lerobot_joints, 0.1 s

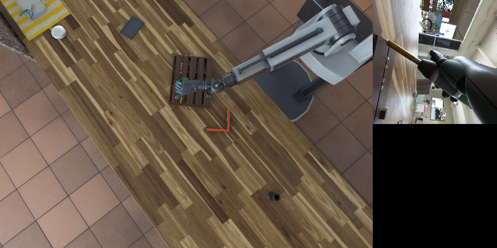R joints 15 73 133 -99 -30 45, 755 -319 150, 15 -89 -43, 96 3 27, 0, tips 64 97 78, 21 44 88, 5 35 82, -11 34 78, -28 42 74. Torso joints 663. Base. Camera 1005 122 1434, -11 -17 -98, -79 61 -2
{"j1.pos": 15.1, "j2.pos": 72.6, "j3.pos": 133.4, "j4.pos": -99.3, "j5.pos": -29.5, "j6.pos": 45.4, "grip.pos": 0, "thumb_x.pos": 64.3, "thumb_y.pos": 96.8, "thumb_z.pos": 78.1, "index_x.pos": 21.3, "index_y.pos": 44.4, "index_z.pos": 87.8, "middle_x.pos": 5.0, "middle_y.pos": 34.8, "middle_z.pos": 82.0, "ring_x.pos": -11.3, "ring_y.pos": 34.4, "ring_z.pos": 77.5, "little_x.pos": -28.4, "little_y.pos": 41.5, "little_z.pos": 73.7, "t1.pos": 663.3, "forward.pos": 0.0, "left.pos": 0.0, "turn_left.pos": 0.0}

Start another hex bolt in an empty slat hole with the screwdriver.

{"j1.pos": 14.7, "j2.pos": 73.4, "j3.pos": 135.5, "j4.pos": -95.9, "j5.pos": -29.9, "j6.pos": 40.4, "grip.pos": 0, "thumb_x.pos": 64.9, "thumb_y.pos": 95.5, "thumb_z.pos": 79.4, "index_x.pos": 21.4, "index_y.pos": 42.5, "index_z.pos": 82.3, "middle_x.pos": 5.0, "middle_y.pos": 34.1, "middle_z.pos": 75.2, "ring_x.pos": -11.4, "ring_y.pos": 33.7, "ring_z.pos": 71.9, "little_x.pos": -28.4, "little_y.pos": 41.2, "little_z.pos": 72.4, "t1.pos": 663.4, "forward.pos": 0.0, "left.pos": 0.0, "turn_left.pos": 0.0}
